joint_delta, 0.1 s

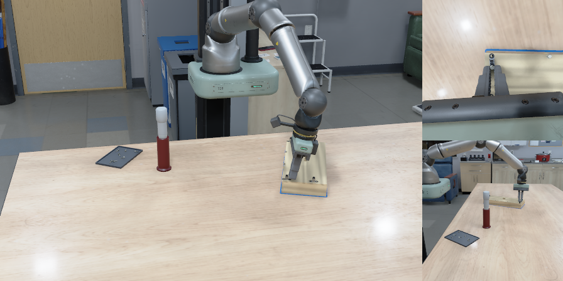R joints -10 67 1 62 -13 56 123, 691 79 59, -3 -18 -98, -97 25 -1, 6. Torso joints 568. Base. Camera 2040 -420 771, -90 17 -39, 19 98 0

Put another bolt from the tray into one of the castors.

R500502500496500502500494
